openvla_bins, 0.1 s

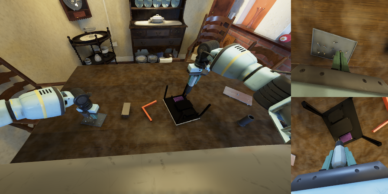R 302 -96 628, 0 65 76, -100 5 -4, 33. L -339 133 653, 0 65 76, 99 8 -7, 2. Base. Camera 630, 0 -64 -77

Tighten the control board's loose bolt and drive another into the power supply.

128 129 130 128 128 128 52 128 128 128 128 128 128 0 128 128 128
